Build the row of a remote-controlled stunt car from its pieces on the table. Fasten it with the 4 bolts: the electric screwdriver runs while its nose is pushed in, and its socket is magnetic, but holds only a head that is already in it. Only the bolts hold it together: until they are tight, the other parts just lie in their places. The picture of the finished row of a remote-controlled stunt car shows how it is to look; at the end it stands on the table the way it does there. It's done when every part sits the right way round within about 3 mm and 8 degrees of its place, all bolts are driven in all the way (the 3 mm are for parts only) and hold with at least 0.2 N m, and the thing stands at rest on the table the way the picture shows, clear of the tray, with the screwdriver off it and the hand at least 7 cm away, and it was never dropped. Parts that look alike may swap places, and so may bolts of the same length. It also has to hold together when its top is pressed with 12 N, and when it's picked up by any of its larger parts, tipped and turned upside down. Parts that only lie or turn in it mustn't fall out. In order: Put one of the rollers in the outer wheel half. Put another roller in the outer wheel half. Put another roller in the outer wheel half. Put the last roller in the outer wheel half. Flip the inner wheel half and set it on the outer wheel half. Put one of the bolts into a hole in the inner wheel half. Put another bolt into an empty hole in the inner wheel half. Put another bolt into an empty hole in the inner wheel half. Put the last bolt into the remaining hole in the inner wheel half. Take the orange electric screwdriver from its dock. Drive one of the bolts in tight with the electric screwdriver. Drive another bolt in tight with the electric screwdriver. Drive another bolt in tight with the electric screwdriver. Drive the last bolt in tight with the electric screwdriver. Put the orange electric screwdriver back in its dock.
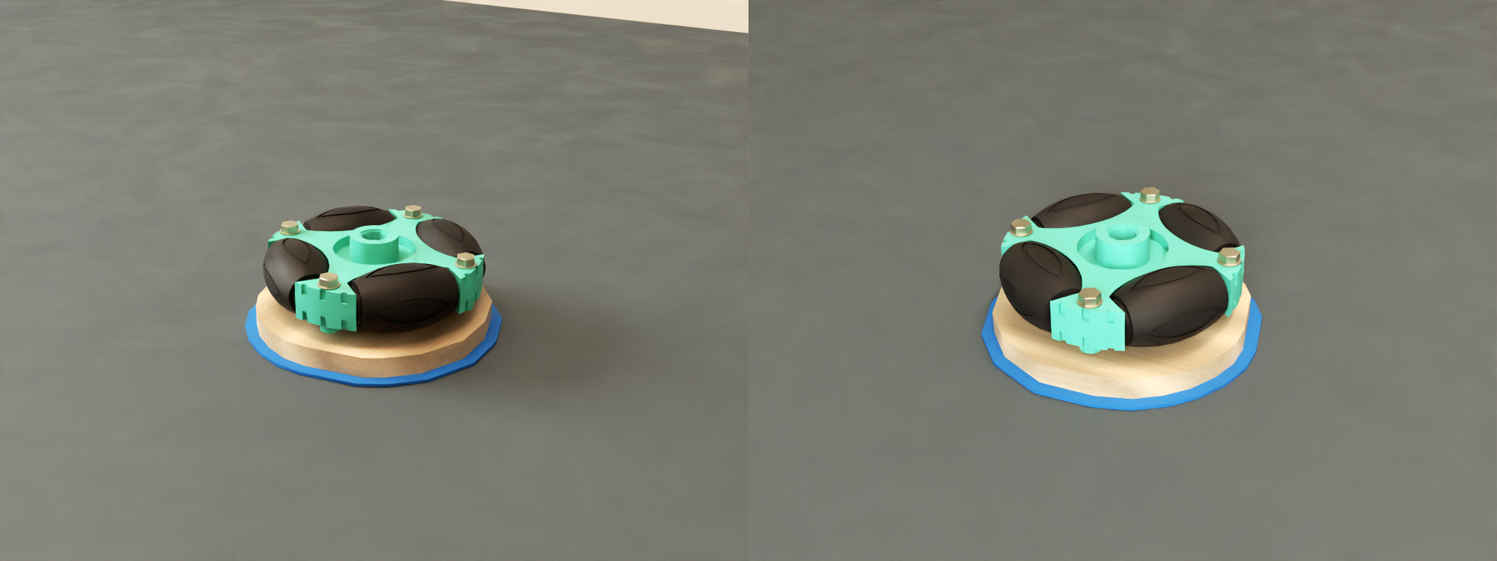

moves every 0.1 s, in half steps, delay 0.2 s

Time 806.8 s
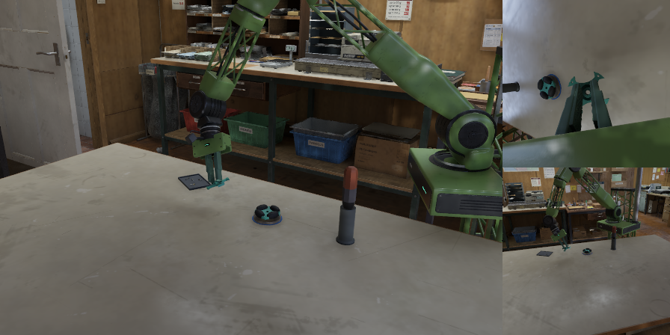C521 R477637565514582445408532524015e526483593

R582500454499442524500
R584504453495442522500
R585504452494442520500
R576508460496452517500
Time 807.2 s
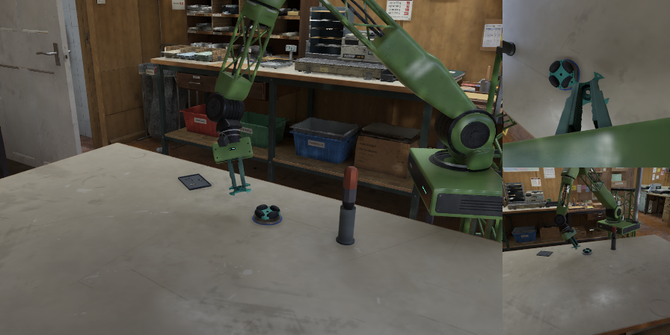C521 R495637554521585452403513480015e531477582

R560512468496462512500
R537516480497474507500
R520518490498486504500
R510516496499494503500
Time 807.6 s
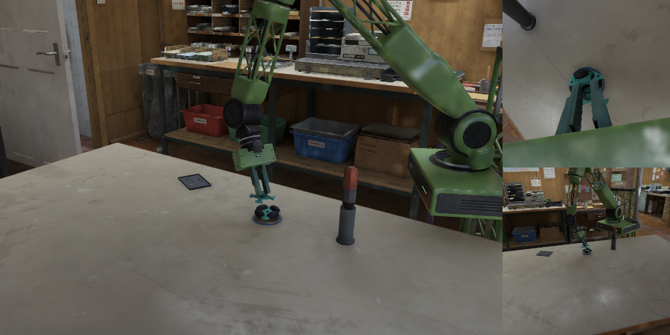C521 R510639546526586457414500448015e533475575

R503512501
R500506500
hold
hold
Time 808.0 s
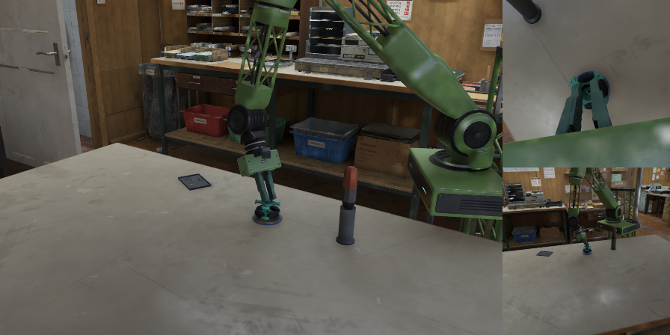C521 R512642545527587458417499445015e532477574

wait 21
R500504500
R500510500
R500514500499498498500
R500514500
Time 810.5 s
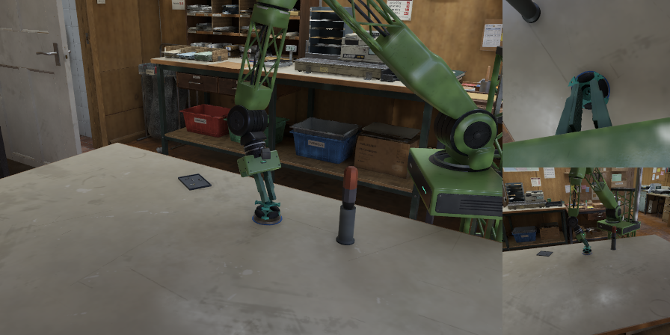C521 R512643545527587458417499445015e531478574

R498514501
R501514502
R501514502
R500510500
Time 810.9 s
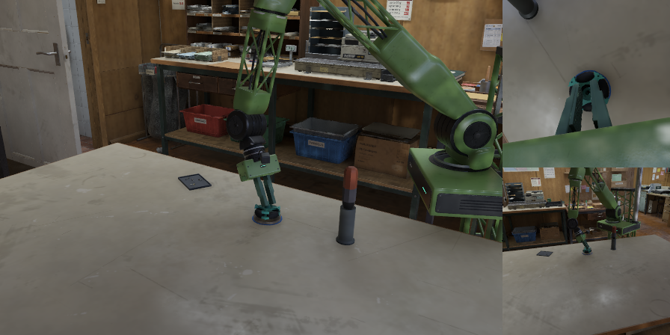C521 R512646545528586458417499444015e528480574

R499508498
hold
R500506500
hold
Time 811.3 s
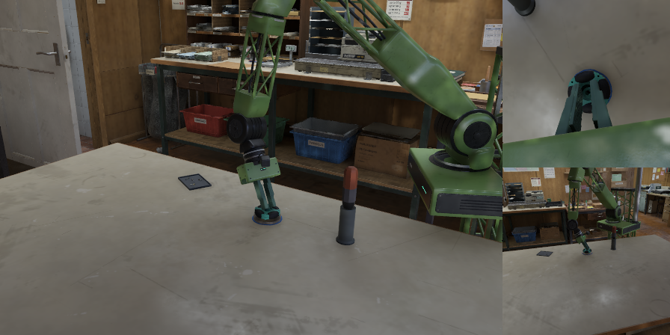C521 R512648545528586458417499444015e527482574

R500504500501500502514
R500502500501500502506
R500500500
R500498500
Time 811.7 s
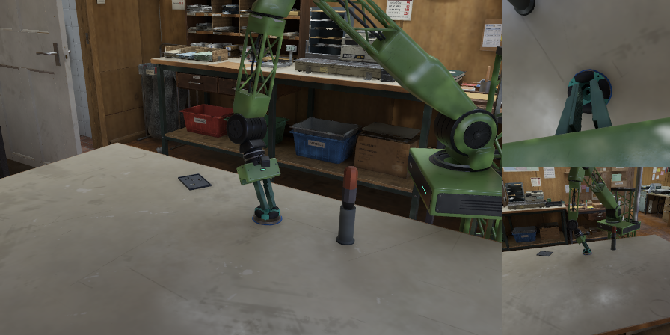C521 R512648545527587458417499444017e527481574

hold
hold
hold
hold
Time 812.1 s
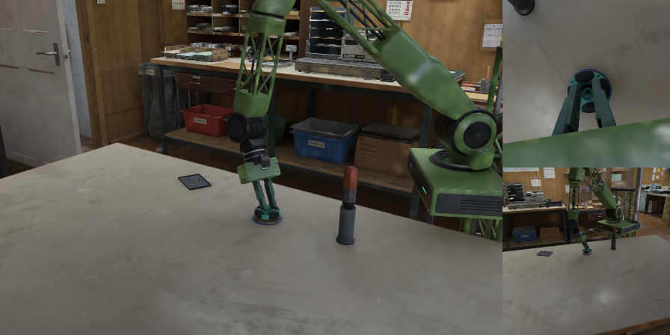C521 R512647545527587458417499444021e528481574

hold
hold
hold
hold
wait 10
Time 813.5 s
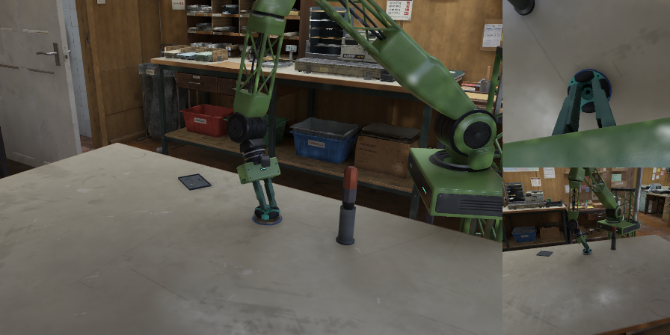C521 R512647545527587458417499444021e528481574

hold
hold
hold
hold
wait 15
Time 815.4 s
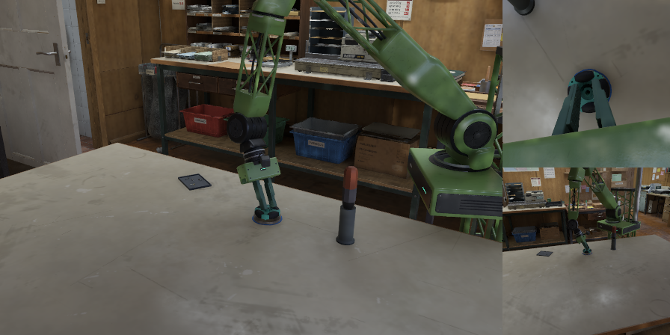C521 R512647545527587458417499444021e528481574

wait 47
R500494500
R500486500
R497476502503500501500
R490470504506498506488
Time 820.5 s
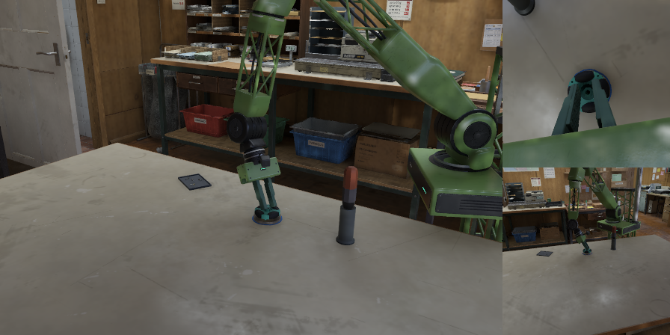C521 R512646545527587458417499444021e529480574

R472468512511498510500
R448470523516500514500
R424480533522498517500
R408490538526498519500
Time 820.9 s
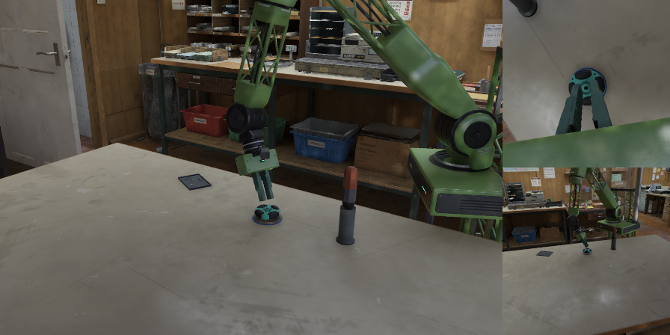C521 R507640547523590464418498443009e535473573

R397500543528498523500
R396504548529498524500
R403504544529498524500
R411502539526498524500
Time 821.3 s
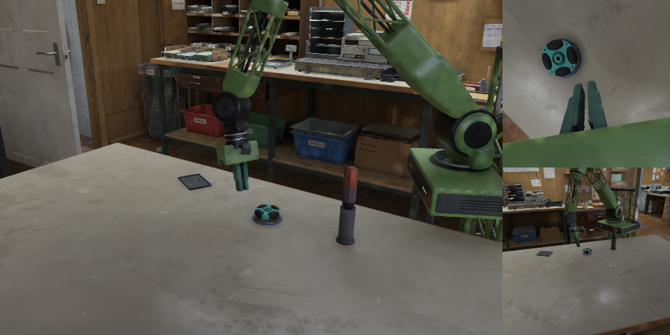C521 R487638556509598482419497442008e535473572

R415502534525498522500
R423500531523498519500
R429502530523498519500
R434500529523498519500
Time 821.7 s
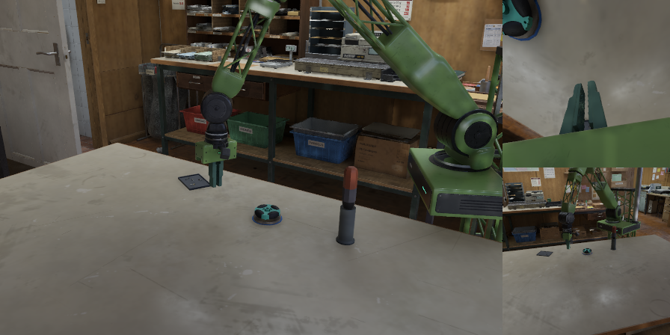C521 R468638564494600501420496440008e532477569

R436500526522498517500
R439500526522500517500
R440498532522500517500
R444500542522498517500
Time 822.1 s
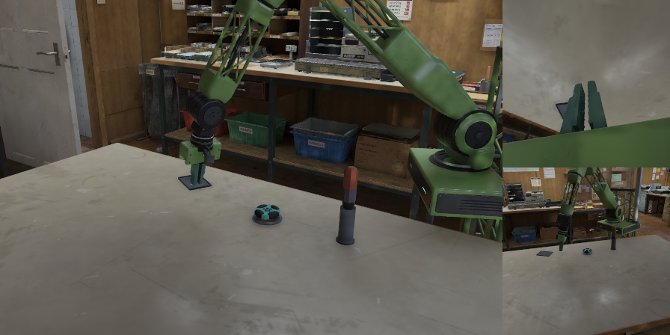C521 R453638570481597517422496438008e529481567

R447500547522498517500
R466502552522498517500
R491506557521500515500
R506506560520500513500
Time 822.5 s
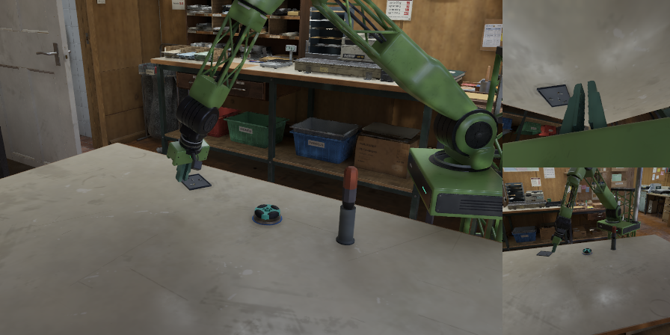C521 R442637579470590532423497436008e525485567

R516506560520498513500
R528504560521498515500
R536504562521498515500
R544508567522500517500
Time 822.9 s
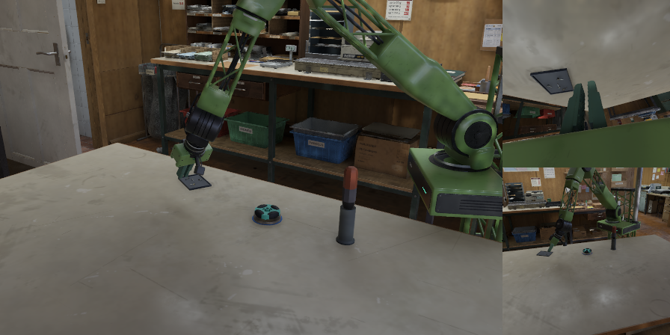C521 R444639592461581544424498435008e524486570

R555512577526500519500
R549518568525498517500
R533526545519498512500
R519528526511500507500
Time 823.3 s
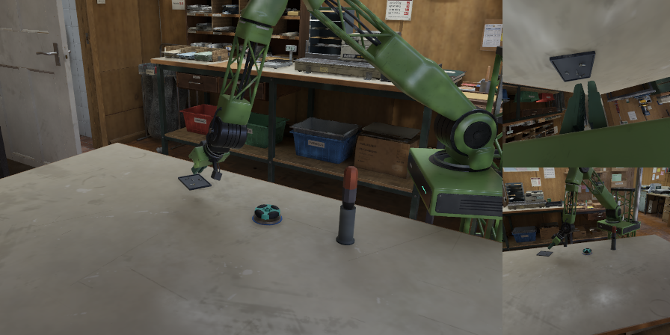C521 R454641608451566557424500434008e520490574

R508524509508502505500
R504520502
R499514498
R500506500
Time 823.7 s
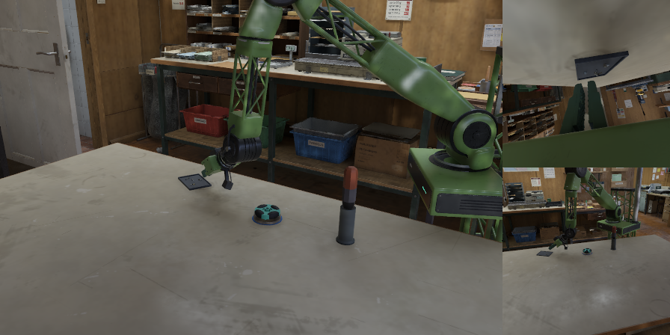C521 R458646613447559562425501434008e515497575

R500504500
hold
hold
hold
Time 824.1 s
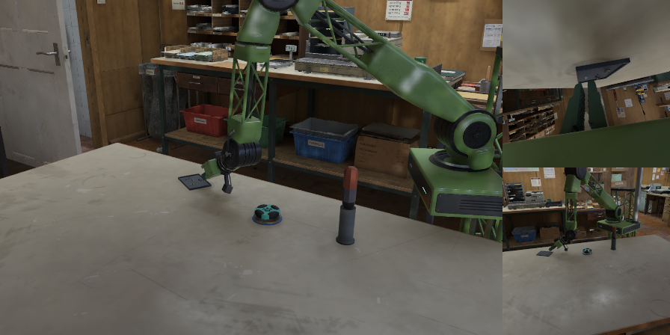C521 R458648613447558562424501435008e514498574

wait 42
R496500505
R490502511
R486504516
R483504518500502500500
R480504522
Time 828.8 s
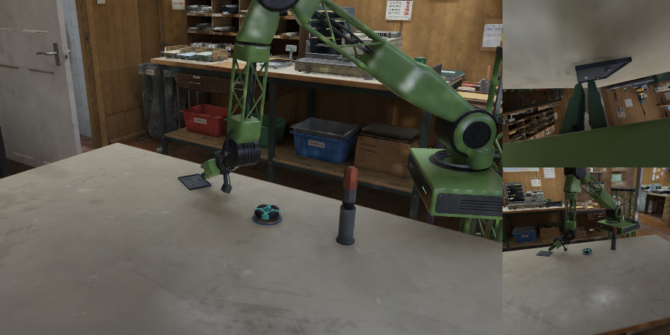C521 R456648614447558562424501435008e514498576

R480506522
R487508517
R494508509
R498506504
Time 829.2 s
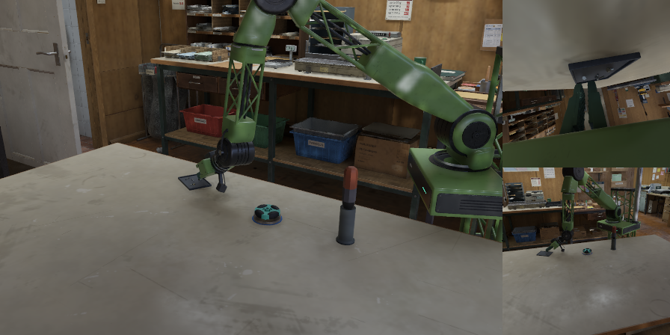C521 R452649619448559562424501435008e512500580

R498506501
hold
hold
hold
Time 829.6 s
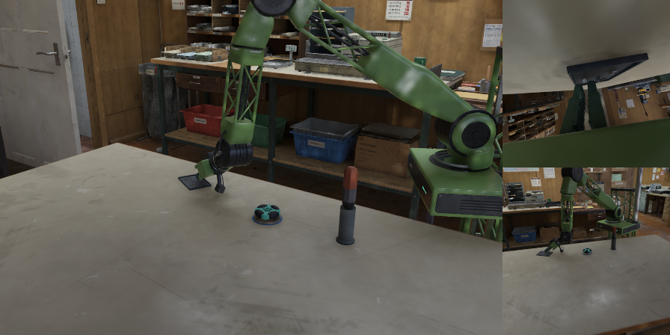C521 R452651620448558562424501435008e512502580

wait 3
R497500499
R497502499
R499506498
R500508500
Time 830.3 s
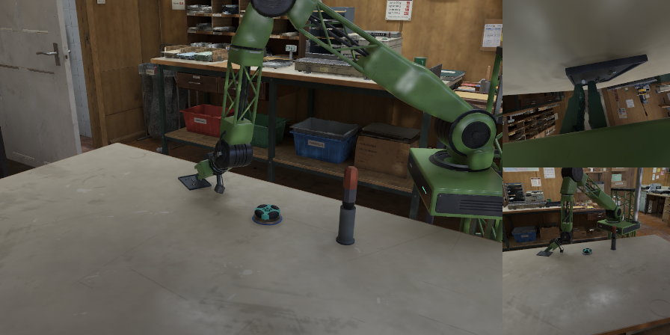C521 R451651619448558562424501435008e511502580

R500506500
R500506500
R500504500
R500504500500500500492
R500502500
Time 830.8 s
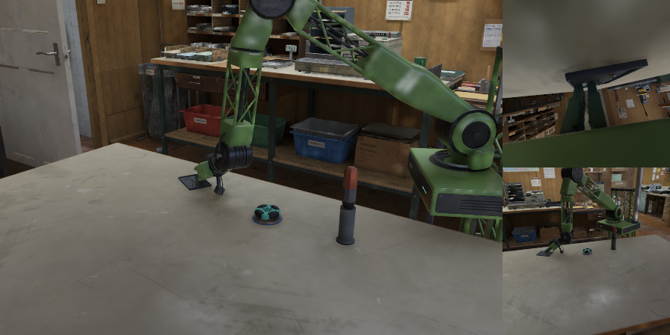C521 R451652619448558562424501435008e511503580

hold
hold
hold
hold
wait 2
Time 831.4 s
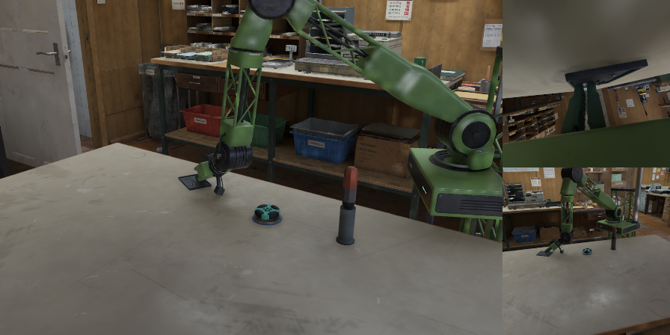C521 R451652619448558562424501435006e511503580

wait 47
R500498500
R501490502
R501480502498500497500
R502472499496500493500
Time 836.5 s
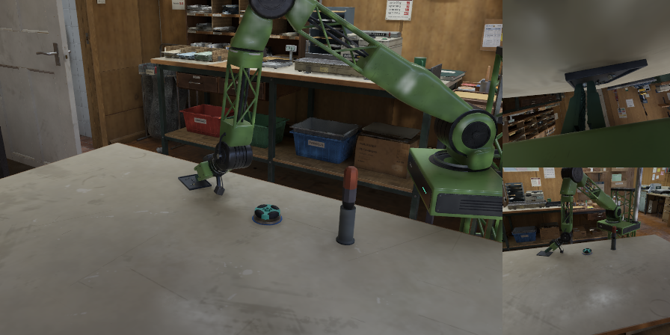C521 R451651619448558562424501435006e511502580

R505464490493500488500
R514456477487498482500
R526458463484496477500
R538468448481496474500
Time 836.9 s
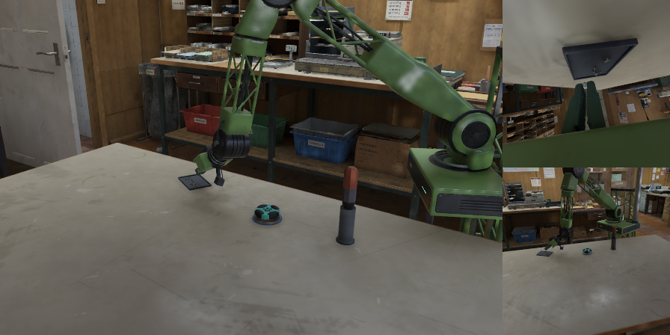C521 R453643617453566558424504435006e519492580

R545482439480496472500
R546490438479496470500
R544496442478496472500
R538500448480496475500
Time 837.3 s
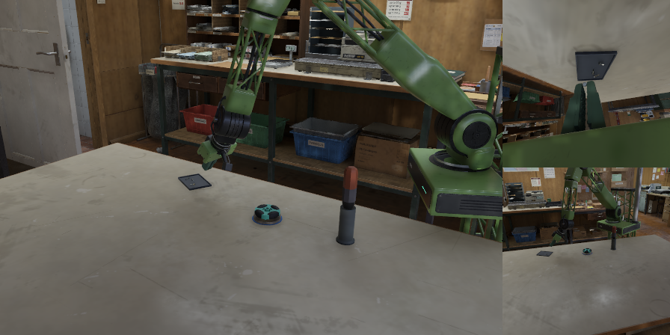C521 R462638605466582547428509431006e528480577

R534502453482496478500
R532502457485498479500
R531500462485498479500
R529500463484496482500
